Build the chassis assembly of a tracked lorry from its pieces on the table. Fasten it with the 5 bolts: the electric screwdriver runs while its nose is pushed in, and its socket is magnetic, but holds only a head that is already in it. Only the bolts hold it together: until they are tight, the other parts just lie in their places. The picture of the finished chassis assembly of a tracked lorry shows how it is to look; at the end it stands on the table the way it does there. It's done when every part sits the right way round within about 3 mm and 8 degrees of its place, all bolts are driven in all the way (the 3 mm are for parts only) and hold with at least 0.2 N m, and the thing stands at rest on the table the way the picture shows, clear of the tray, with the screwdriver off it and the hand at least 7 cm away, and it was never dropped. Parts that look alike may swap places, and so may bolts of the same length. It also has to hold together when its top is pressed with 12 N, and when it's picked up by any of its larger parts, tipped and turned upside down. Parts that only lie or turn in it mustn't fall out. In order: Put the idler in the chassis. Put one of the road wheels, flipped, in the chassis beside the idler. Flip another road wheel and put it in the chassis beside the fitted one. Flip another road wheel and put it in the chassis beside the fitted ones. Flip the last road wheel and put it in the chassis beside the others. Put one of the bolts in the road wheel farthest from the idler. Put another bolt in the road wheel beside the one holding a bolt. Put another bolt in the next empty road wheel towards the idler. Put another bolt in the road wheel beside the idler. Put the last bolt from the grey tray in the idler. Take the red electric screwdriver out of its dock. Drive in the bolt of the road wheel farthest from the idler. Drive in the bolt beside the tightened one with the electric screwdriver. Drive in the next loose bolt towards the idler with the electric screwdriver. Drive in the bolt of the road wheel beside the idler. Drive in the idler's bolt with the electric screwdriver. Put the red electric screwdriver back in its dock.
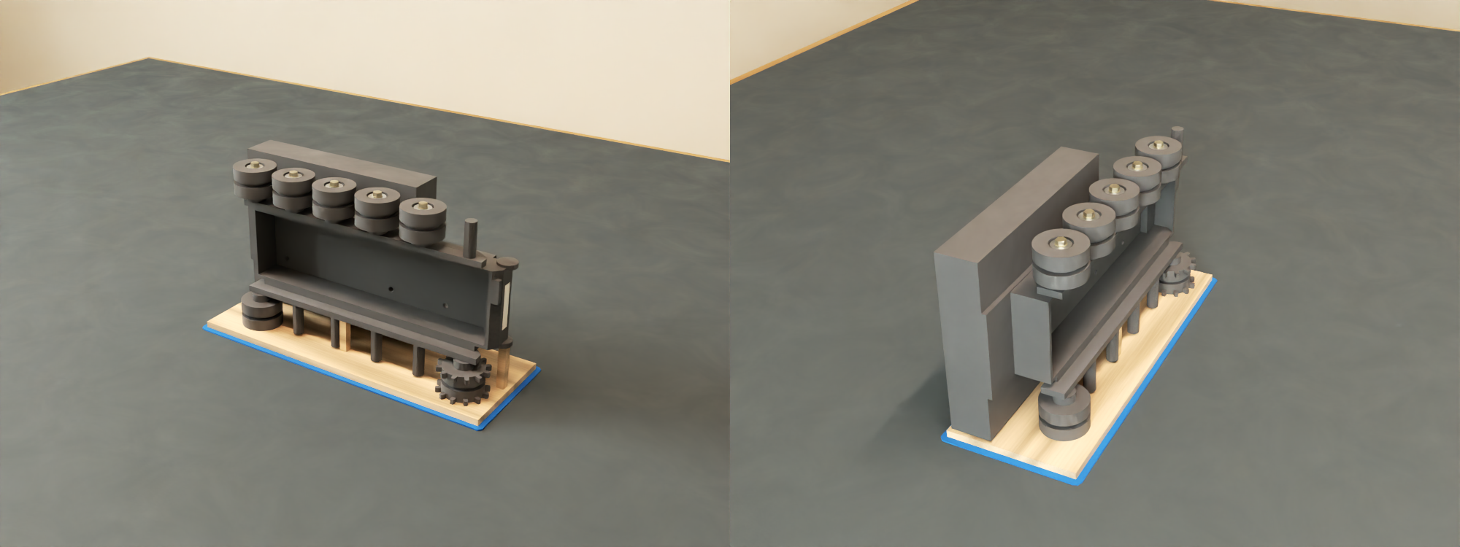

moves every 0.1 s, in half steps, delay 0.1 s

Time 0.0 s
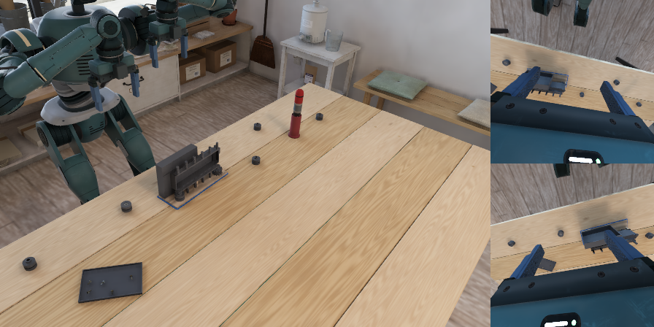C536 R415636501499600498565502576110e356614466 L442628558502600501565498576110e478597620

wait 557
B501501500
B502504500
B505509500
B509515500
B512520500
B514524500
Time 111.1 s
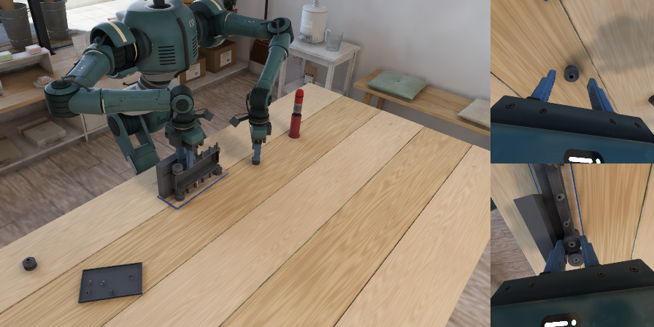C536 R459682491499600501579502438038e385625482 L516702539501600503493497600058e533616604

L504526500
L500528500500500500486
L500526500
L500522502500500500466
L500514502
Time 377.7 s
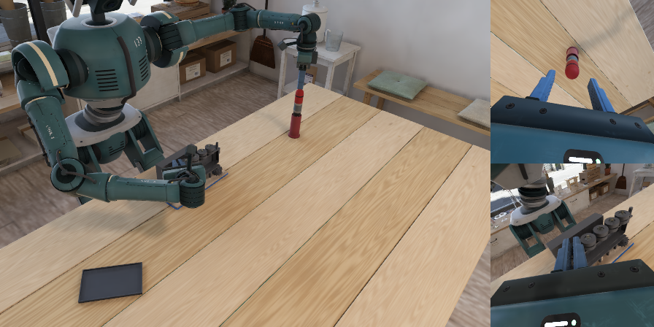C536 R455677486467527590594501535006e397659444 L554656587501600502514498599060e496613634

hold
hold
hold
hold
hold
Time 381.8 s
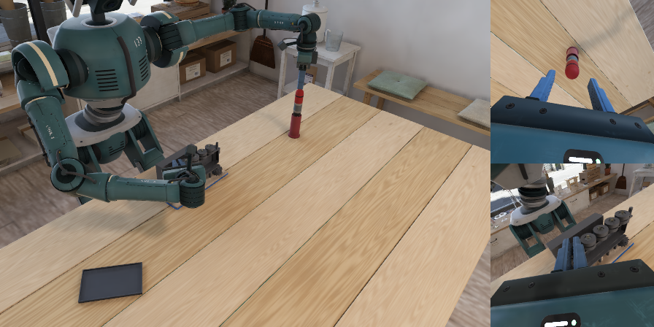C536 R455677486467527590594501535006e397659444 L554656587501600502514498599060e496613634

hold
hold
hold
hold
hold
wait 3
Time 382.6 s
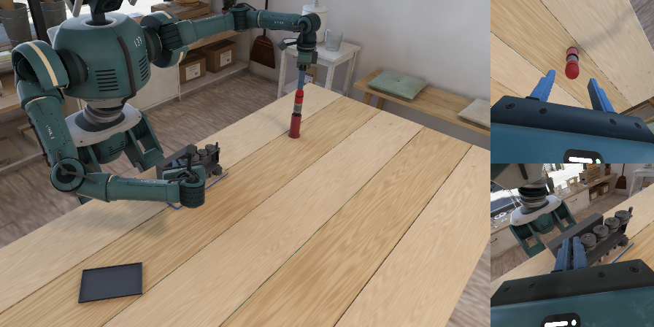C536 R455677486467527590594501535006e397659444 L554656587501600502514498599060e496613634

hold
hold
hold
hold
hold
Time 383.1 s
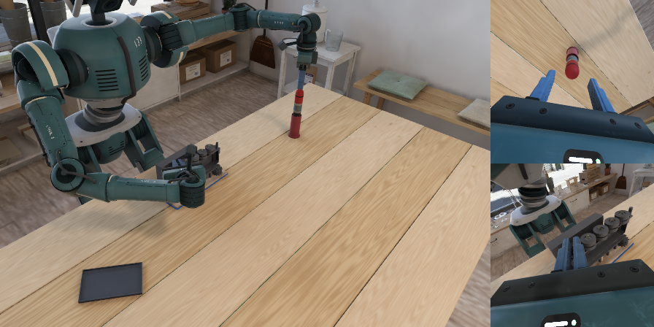C536 R455677486467527590594501535006e397659444 L554656587501600502514498599060e496613634

hold
hold
hold
hold
hold
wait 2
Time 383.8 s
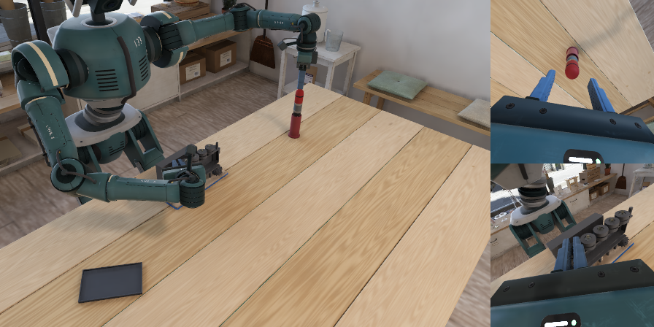C536 R455677486467527590594501535006e397659444 L554656587501600502514498599060e496613634

hold
R500508500500500500514
R500508500500500500506
R500504500
R502494494e499486490 L500514498
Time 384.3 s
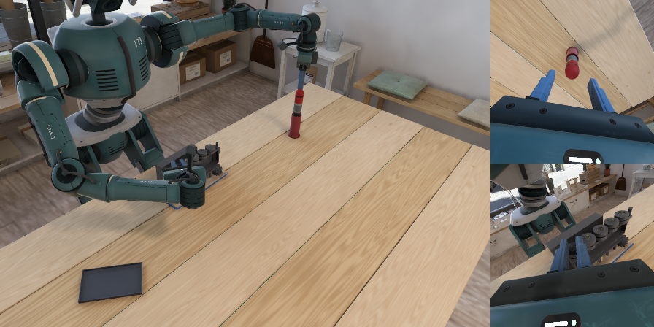C536 R455677486467527590594500535012e397659444 L554656587501600502514498599060e496613634

R505478484496500500500e503470482 L500532498500500500486
R498462462490500497500e494446462 L500558500
R482456443480500493524e477426447 L500576502
R462464432467502488500e450424439 L500578500
R442474429459500484500 L500566498
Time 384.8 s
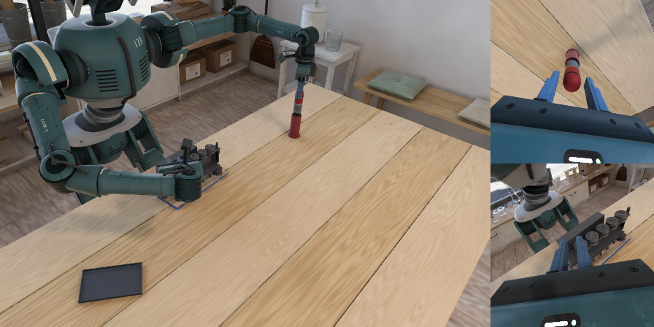C536 R452668476469541586594501534024e393645434 L554671587500600502514498599046e496616634

R431486426453500483500 L498550500
R431488422451500483500 L498536502500500500460
R433486418451500485500e416436463 L500520502500500500460
R435486416451500485500 L500508500500500500460
R437486418451500483500e415446483 L500500498500500498465
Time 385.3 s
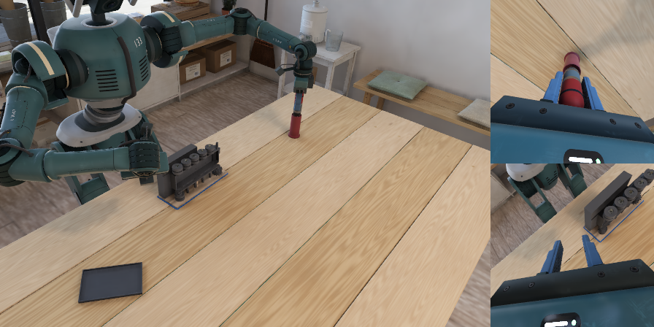C536 R434664455478578559594501533036e370630423 L554680587500600502514498599031e496617634

R437484420451498483500 L500498500
R437486420451498483500
R435488420451500485500
R439484420453500485500
R443482419455500485500
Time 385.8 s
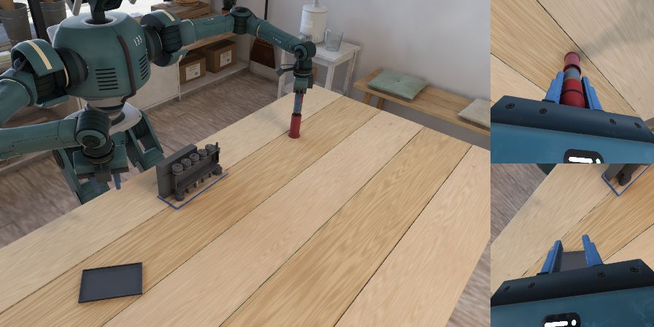C536 R418660433492598519594501533036e347622423 L554680587501600502514498599031e496616634

R456482435463500488500
R469484456476500493500
R483492477488500497500
R493498490
R500500498498500500500
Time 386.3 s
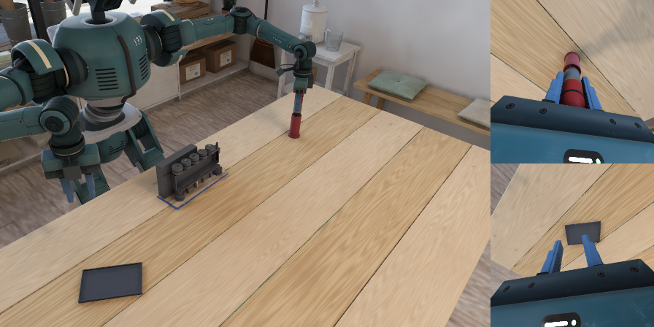C536 R410657423499600500595501533036e337620425 L554680587501600502514498599031e496616634

hold
hold
hold
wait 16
L502482498
L502460496
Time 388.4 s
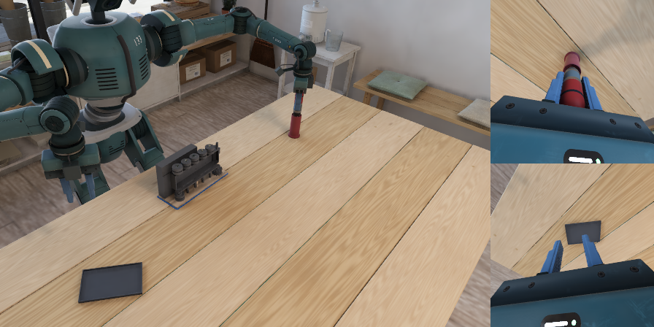C536 R411657423499600499595502533036e337620425 L554680587501600502514498599031e496616634

L502426498
L502402502
L504390502
L502392498
L487394489500504502500
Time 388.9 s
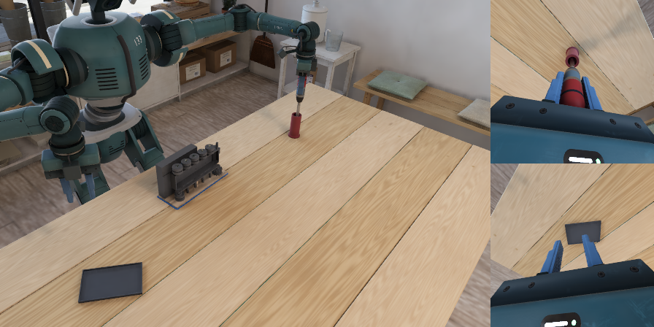C536 R411657423499600499595502533036e337620425 L555658587501600502514498599031e496613633

L471396478500508502500
L449422455500514500500
L432456432500518500500
L421486421500520500500
L417500419500522500500
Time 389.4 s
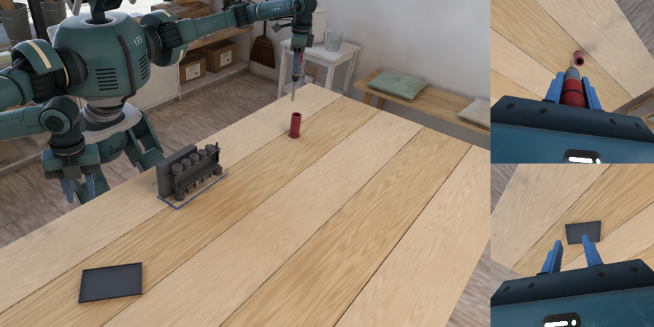C536 R411657423499600499595502533036e337620425 L543638576501600502525498597031e498609630

L417500421500524500500e509484481
L419496421500524502500
L419496419500522502500
L417502417500522502500
L419506421498522500500e517474455
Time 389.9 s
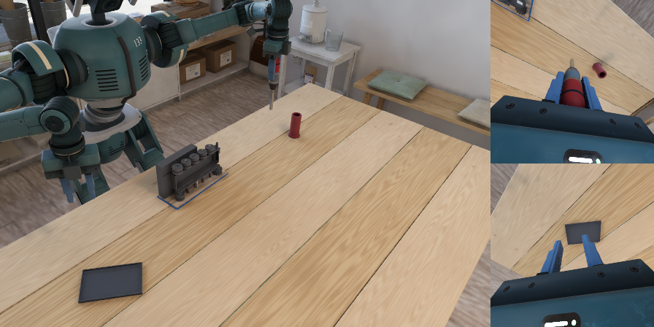C536 R411657423499600499595502533036e337620425 L522638555502600502544497590031e502604623

Re496494500 L421508421498520500500
L421506421498516500500
L421504419500514502500
L421504417500512502500
L421504417500510502500
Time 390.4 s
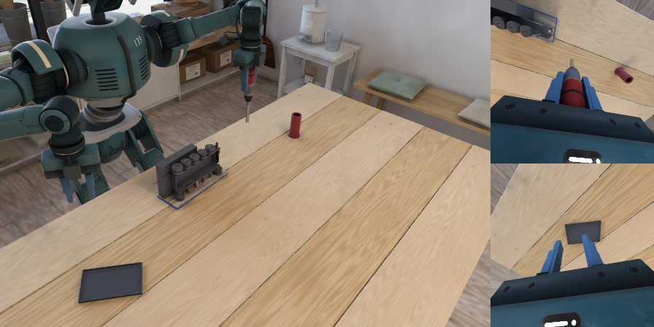C536 R411657423498600499595502533036e337619425 L501639534502600502558497581031e507596605

L421506419498508500500e507470411
L419508423
L430506436
L445504453
L466502472
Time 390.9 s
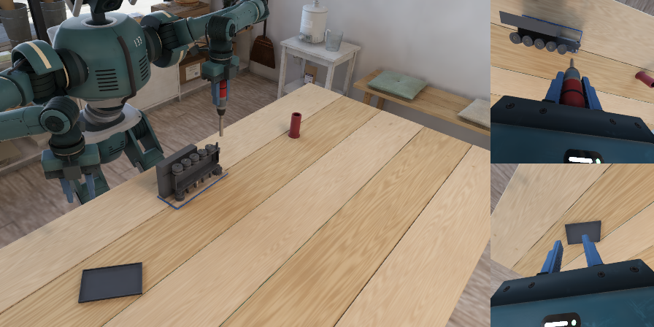C536 R410657423499600499595502533036e337620425 L482641515503600502562497579031e508590584

L483502485
L494500492e496494492
L496500496
L498498496
L498498496500502500500
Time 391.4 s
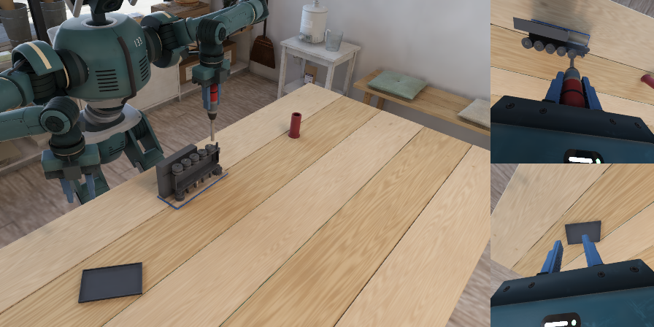C536 R411657423499600499595502533036e337620425 L478642512502600501561498579031e507589582

hold
L500498500
hold
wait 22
L498500500
L496506502502500502500
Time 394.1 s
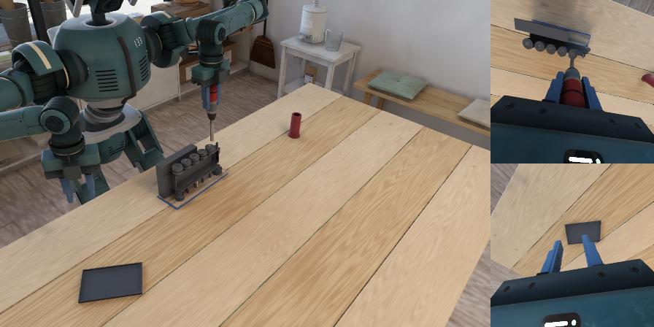C536 R411657423499600499595502533036e337620425 L478642511502600501562498578031e507589581

L494512504
L494512506502500502500
L494512506
L494512504502500502500
L496514502
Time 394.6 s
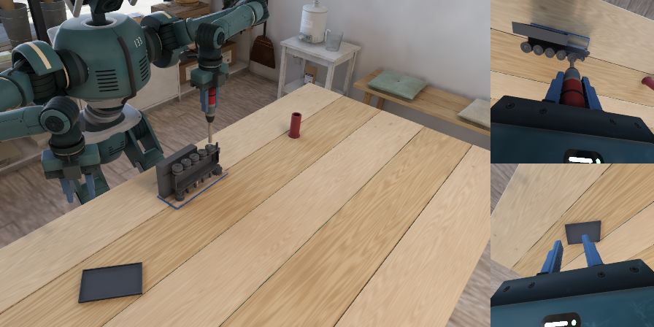C536 R411657423499600499595502533036e337620425 L477645512501600503562497578031e507591581

L498514500
L500514500
L500512500
hold
L500504502
